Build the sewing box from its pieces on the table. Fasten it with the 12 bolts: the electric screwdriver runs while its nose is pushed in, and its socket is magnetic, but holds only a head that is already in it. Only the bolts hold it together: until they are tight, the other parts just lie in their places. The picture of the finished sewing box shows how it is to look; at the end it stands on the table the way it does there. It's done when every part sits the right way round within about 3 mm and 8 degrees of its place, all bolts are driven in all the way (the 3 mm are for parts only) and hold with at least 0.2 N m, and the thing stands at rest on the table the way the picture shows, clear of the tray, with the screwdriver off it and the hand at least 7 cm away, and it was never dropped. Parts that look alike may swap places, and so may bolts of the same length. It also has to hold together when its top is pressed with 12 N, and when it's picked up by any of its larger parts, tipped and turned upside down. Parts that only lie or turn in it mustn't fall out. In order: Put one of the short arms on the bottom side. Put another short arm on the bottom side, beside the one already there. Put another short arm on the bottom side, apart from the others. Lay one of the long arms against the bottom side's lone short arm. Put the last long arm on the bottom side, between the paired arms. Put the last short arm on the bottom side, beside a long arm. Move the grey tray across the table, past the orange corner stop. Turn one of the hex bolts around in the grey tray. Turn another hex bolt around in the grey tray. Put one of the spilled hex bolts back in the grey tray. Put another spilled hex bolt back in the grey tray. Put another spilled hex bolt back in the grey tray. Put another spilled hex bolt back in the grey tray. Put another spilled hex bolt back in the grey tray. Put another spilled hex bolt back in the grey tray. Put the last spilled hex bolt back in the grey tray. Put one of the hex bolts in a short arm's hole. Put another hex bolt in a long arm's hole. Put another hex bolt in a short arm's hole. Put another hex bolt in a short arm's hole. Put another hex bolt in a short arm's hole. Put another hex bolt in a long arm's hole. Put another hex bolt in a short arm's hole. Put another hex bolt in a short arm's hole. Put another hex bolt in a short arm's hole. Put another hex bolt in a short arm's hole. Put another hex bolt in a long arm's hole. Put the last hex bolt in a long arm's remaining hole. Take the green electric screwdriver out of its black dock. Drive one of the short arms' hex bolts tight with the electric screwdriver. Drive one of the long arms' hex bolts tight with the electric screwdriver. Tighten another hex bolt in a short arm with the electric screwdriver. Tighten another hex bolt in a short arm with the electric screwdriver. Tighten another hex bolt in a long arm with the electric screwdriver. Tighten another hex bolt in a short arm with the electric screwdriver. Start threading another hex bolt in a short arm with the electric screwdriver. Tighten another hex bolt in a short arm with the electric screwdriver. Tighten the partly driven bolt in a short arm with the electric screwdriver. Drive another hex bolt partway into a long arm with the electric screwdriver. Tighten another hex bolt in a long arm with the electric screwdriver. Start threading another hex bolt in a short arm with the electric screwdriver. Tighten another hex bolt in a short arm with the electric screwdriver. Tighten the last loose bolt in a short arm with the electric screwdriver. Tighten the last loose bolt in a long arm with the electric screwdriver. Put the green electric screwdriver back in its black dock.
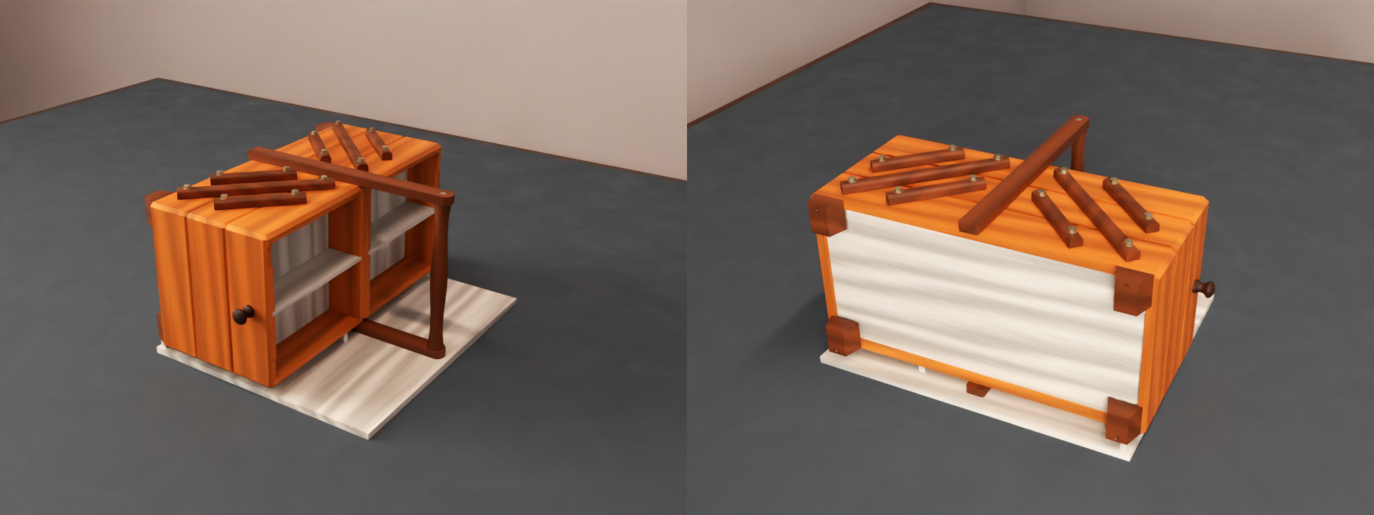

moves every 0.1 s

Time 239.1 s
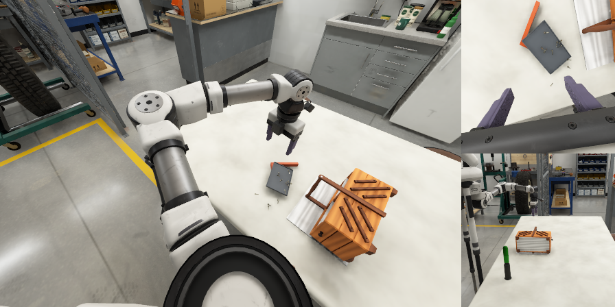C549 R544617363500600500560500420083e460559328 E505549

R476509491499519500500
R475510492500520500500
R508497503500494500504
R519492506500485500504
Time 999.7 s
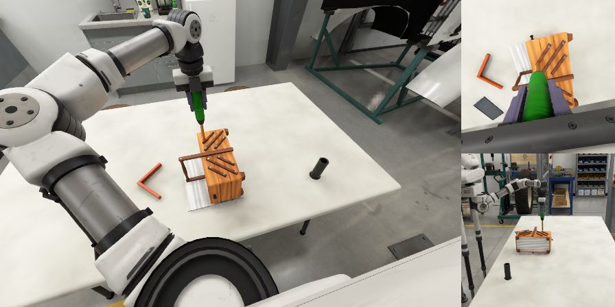C549 R474589380501600500597499526032e431542302 E484549

hold
hold
hold
hold
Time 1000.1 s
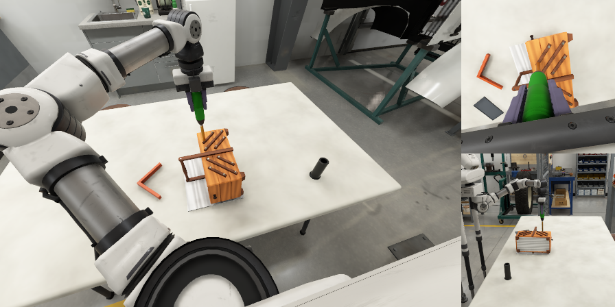C549 R474589380501600500597499526032e431542302 E484549

hold
R499503501
R499504501
R499505501
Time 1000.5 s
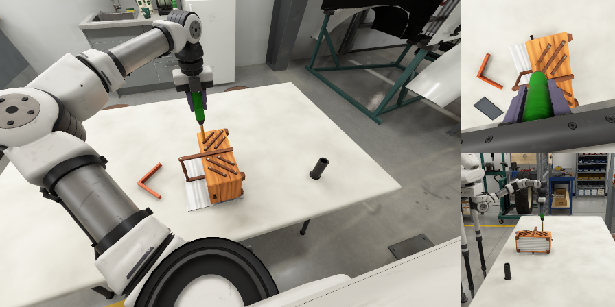C549 R474589380501600500597499526032e431542302 E484549

hold
R499505500
hold
R499505501
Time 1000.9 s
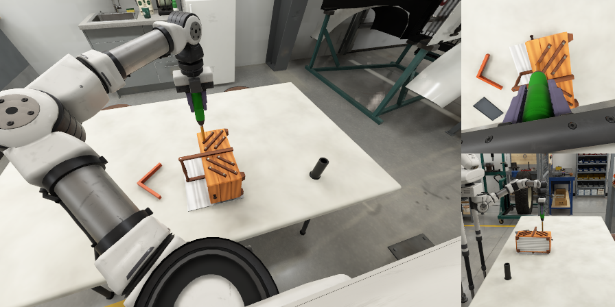C549 R474589380501600500597499526032e431542302 E484549

R499505501
hold
R499505501
R499506501
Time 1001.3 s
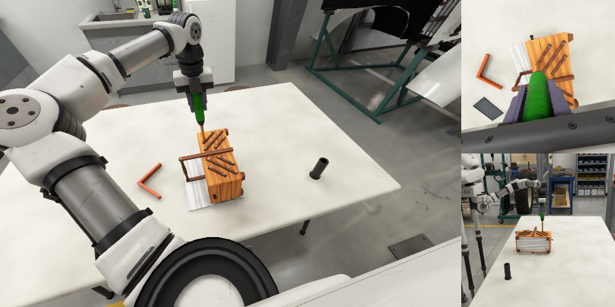C549 R474590380501600500597499526032e431543302 E484549

hold
hold
hold
hold
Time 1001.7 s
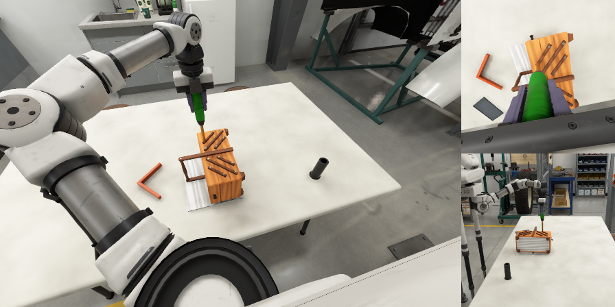C549 R474590380501600500597499526032e431543302 E484549

hold
R499506501
hold
hold
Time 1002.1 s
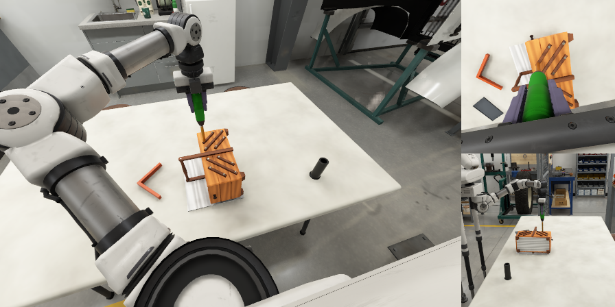C549 R474590380501600500597499526032e431543302 E484549

hold
R499506500
hold
R499506501
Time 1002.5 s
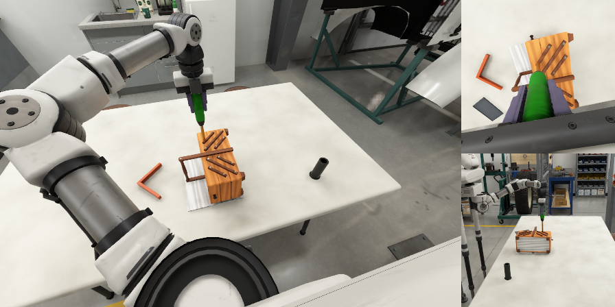C549 R474590380501600500597499526032e431543302 E484549

hold
hold
hold
R499506501
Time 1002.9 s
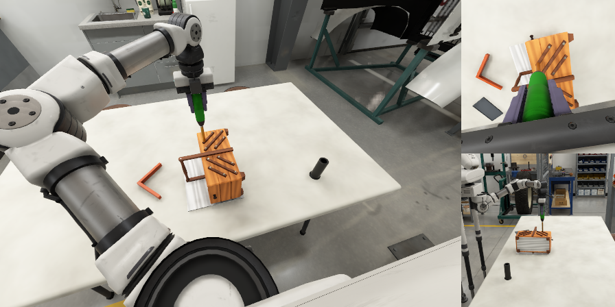C549 R474590380501600500596499527032e431543302 E484549

hold
hold
hold
hold
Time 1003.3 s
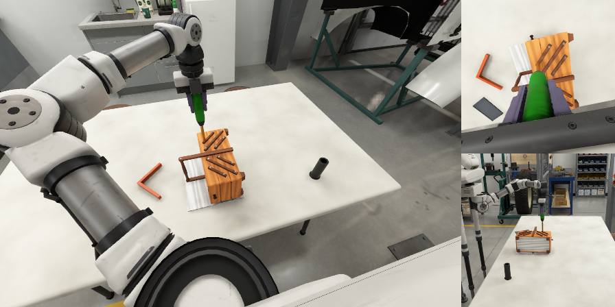C549 R474590380501600500597499526032e431543302 E484549

R499507501
hold
R499506501
hold
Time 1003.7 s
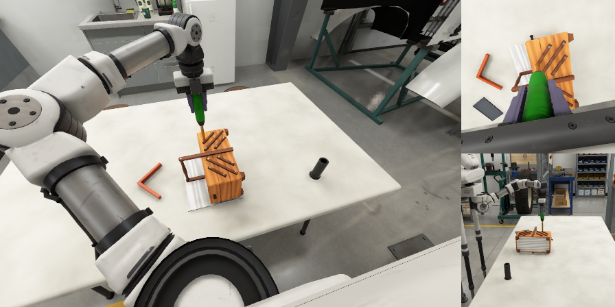C549 R474590381501600500597499526032e431543302 E484549

hold
hold
hold
hold
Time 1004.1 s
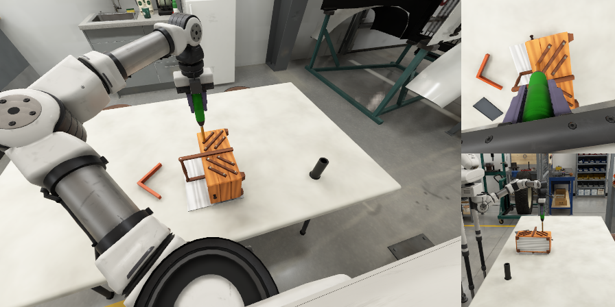C549 R474590381501600500597499526032e431543302 E484549

hold
Re502491496
hold
hold
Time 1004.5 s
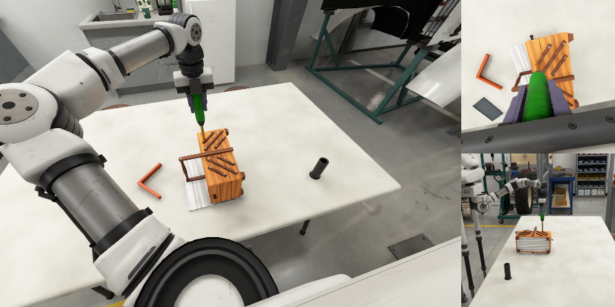C549 R474590381501600500597499526032e432540301 E484549

hold
hold
hold
hold
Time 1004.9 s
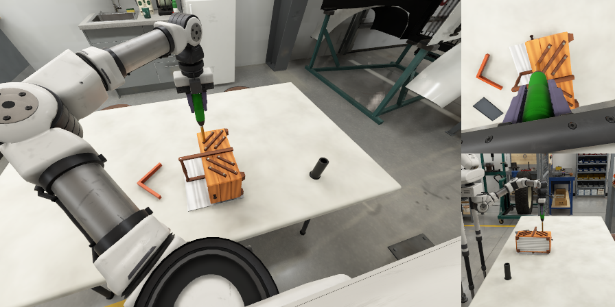C549 R474590381501600500597499526032e432540301 E484549

hold
hold
hold
hold
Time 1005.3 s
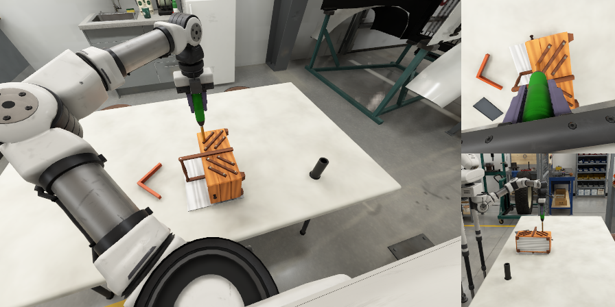C549 R474590381501600500597499526032e432540301 E484549

hold
hold
hold
hold
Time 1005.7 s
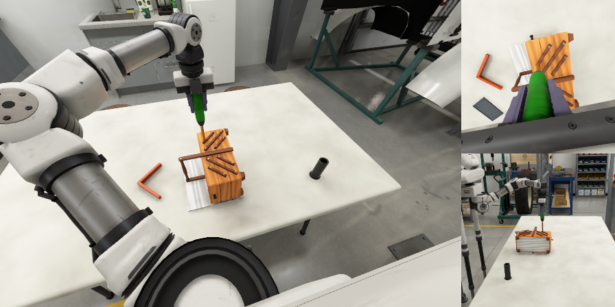C549 R474590380501600500597499526032e432540301 E484549

hold
hold
hold
hold
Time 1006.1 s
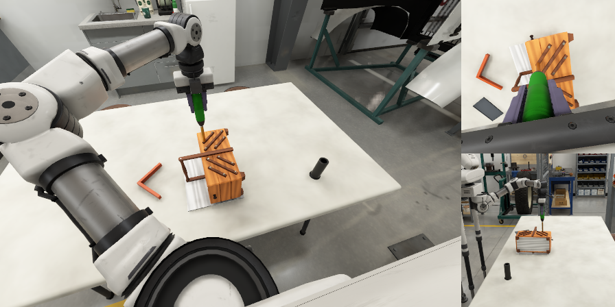C549 R474590381501600500597499526032e432540301 E484549

hold
hold
hold
hold
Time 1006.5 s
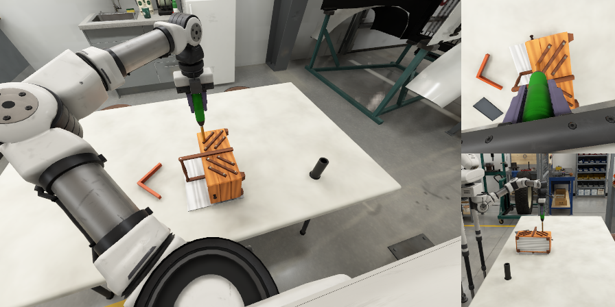C549 R474590381501600500597499526032e432540301 E484549

hold
hold
hold
hold
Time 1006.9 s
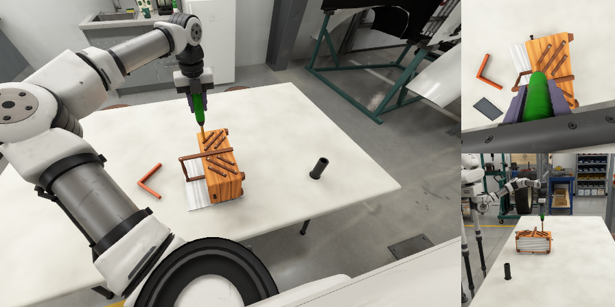C549 R474590381501600500597499526032e432540301 E484549

hold
hold
hold
hold
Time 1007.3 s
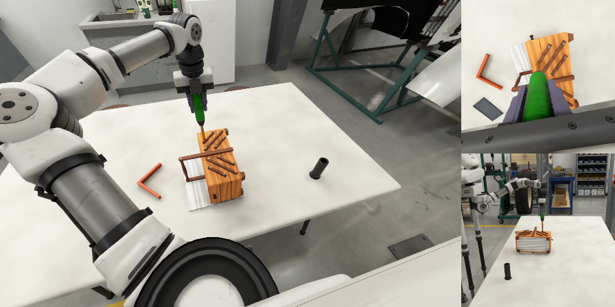C549 R474590381501600500597499526032e432540301 E484549

hold
hold
hold
hold
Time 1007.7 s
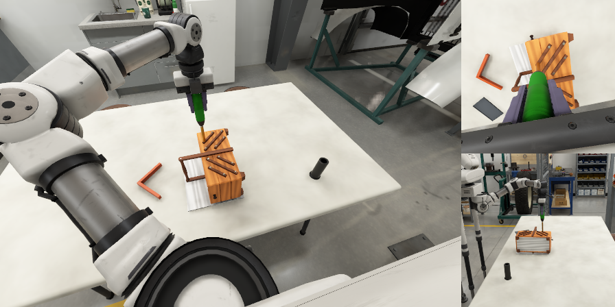C549 R474590381501600500597499526032e432540301 E484549

hold
hold
R499505501
R499502501e498505501
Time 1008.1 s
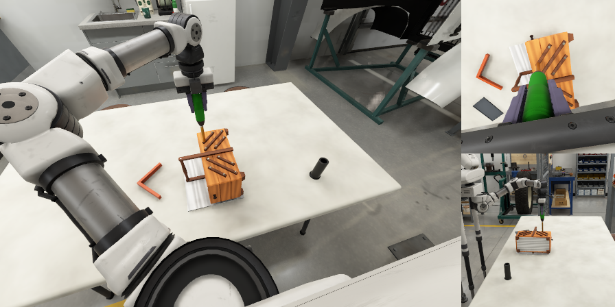C549 R474590381501600500597499526032e432540301 E484549

R499497500e497509502
R499491500
R499488501
R500485501
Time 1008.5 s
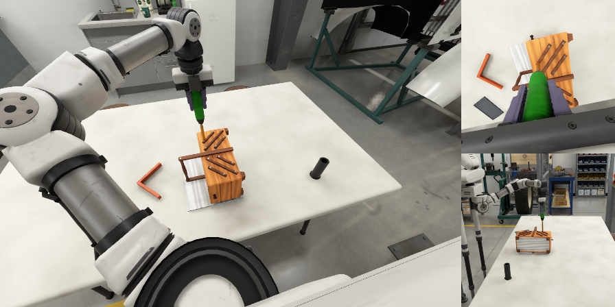C549 R474588380501600500597499526032e432541301 E484549

R503489502
R506494507
R509497513
R512498518
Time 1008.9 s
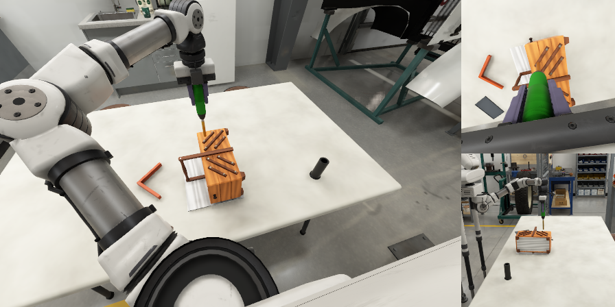C549 R476584383500600500597500526032e435540304 E484549

R513499518
R512500516
R509501511
R506501507
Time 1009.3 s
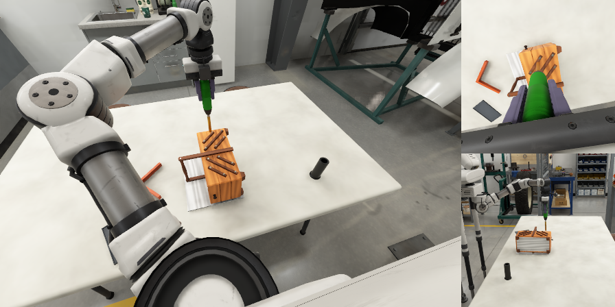C549 R481584390500600500597500526032e440541310 E484549

R503500504
hold
R500499500
hold
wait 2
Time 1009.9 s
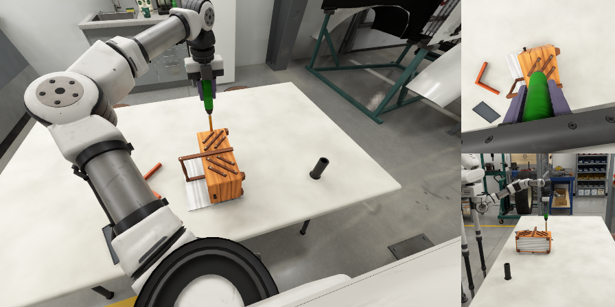C549 R482585391500600500597500526032e441541311 E484549

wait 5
R500500501
R500501503
R500502504
R500502505
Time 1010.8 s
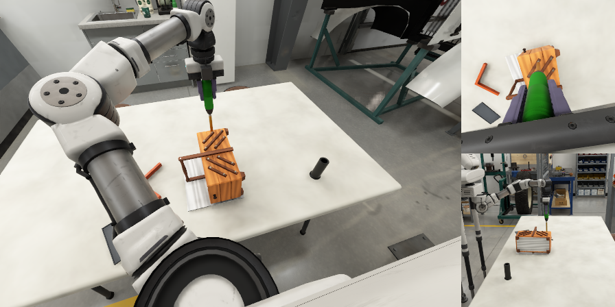C549 R482586392500600500597500526032e441542312 E484549

R500502503
R500503501
R500503500
R500503500
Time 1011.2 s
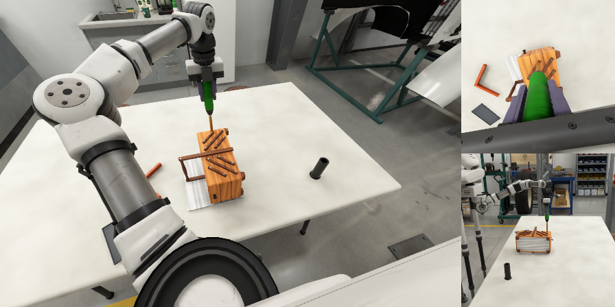C549 R482587393500600500597500526032e442542313 E484549

R500502500
R500504499
hold
hold
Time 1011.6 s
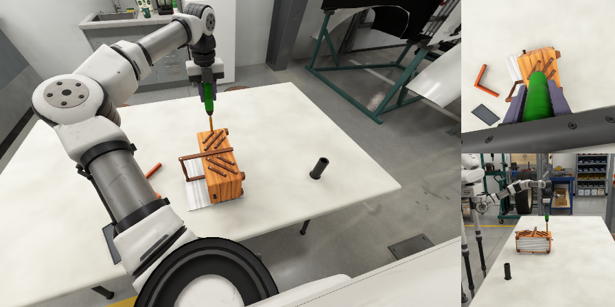C549 R482588393500600501597500526032e441543313 E484549

hold
hold
hold
hold
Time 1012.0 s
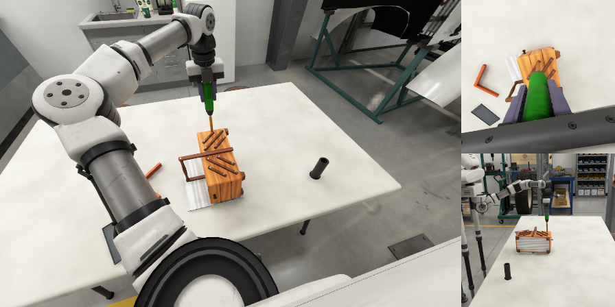C549 R482588393500600501597500526032e441543313 E484549

R500504500
R499505500
R499505500
R499505500
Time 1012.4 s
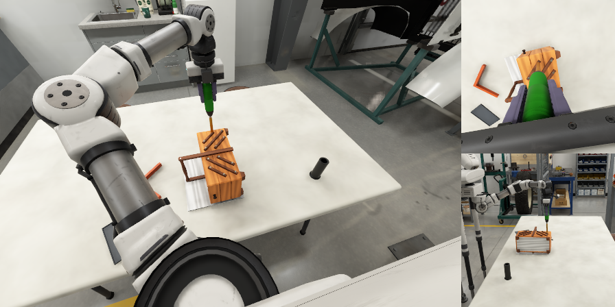C549 R482588393500600500597499526032e441543313 E484549

R500505500
hold
R499505500
R499506500
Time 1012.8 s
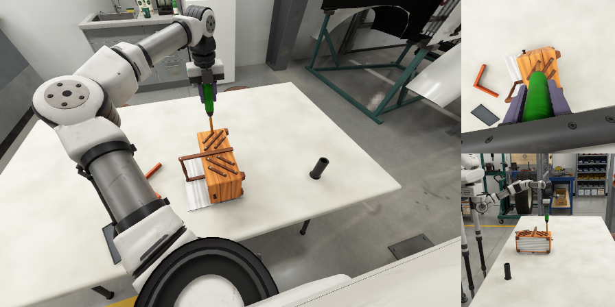C549 R482589393500600501597499526032e441543313 E484549

hold
hold
R500506500
hold
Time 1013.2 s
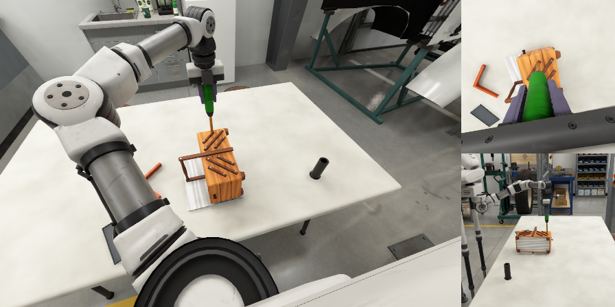C549 R482589393500600501597500526032e441543313 E484549

R499506500
hold
R499507500
hold
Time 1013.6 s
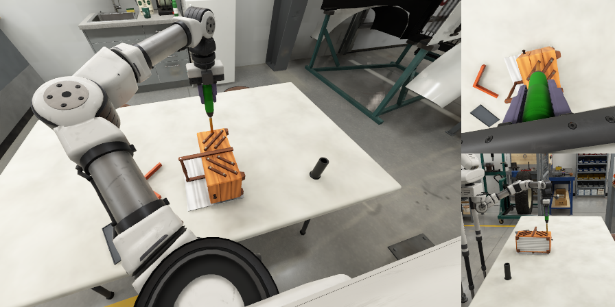C549 R482589393500600501597499526032e441543313 E484549

hold
hold
hold
hold
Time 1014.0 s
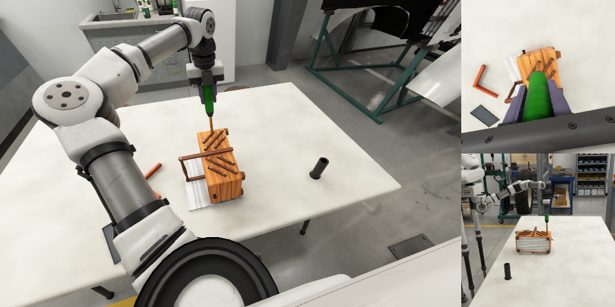C549 R482589393500600501597499526032e441544313 E484549

hold
hold
R499507500
hold
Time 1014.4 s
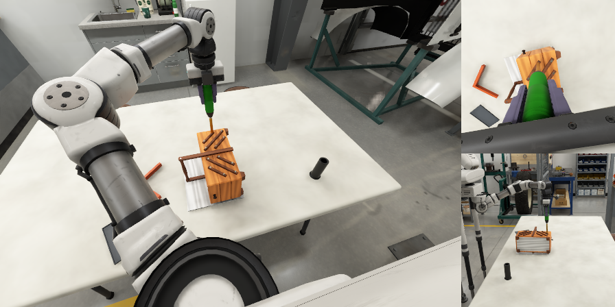C549 R482590393500600501597499526032e441544313 E484549

hold
hold
hold
R500507500
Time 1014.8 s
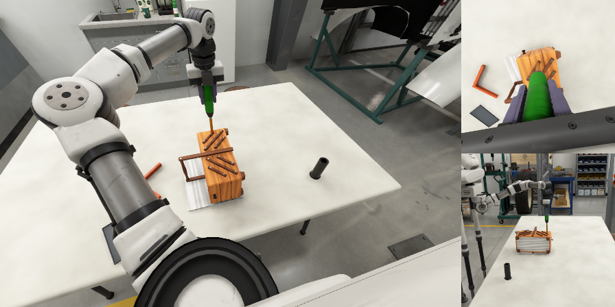C549 R482590393501600501597499526032e440544313 E484549

hold
hold
hold
hold
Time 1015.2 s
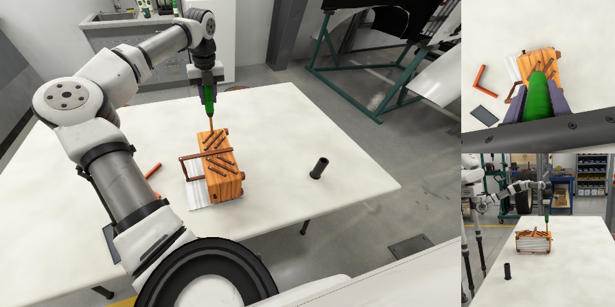C549 R482590393500600501597500526032e441544313 E484549

R499507500
hold
hold
hold
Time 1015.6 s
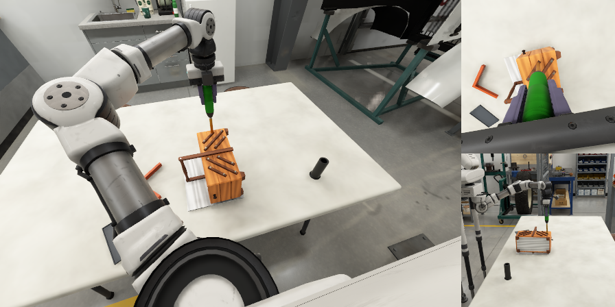C549 R482590393500600501597499526032e440544313 E484549

hold
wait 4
Re501497500
R499506500
R500503500
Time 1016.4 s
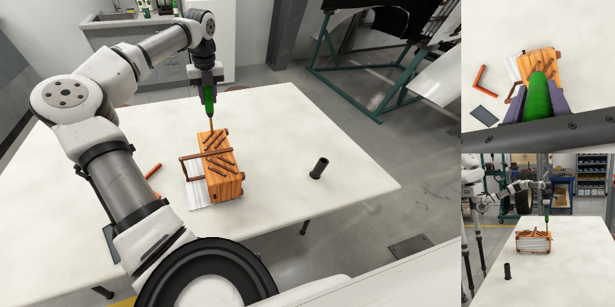C549 R482590393500600501597499526032e441543312 E484549

R500499501
R500493501
R499489500
R499487500
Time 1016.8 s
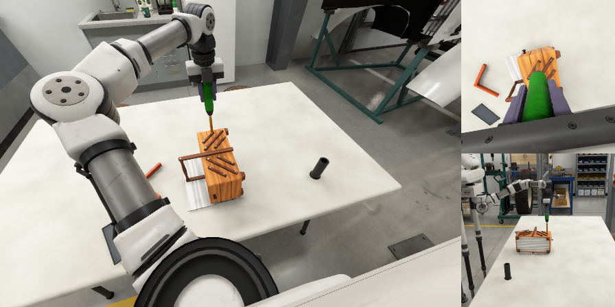C549 R481587392500600500597500526032e442541312 E484549

R502487499
R507492500
R513495501
R518497501
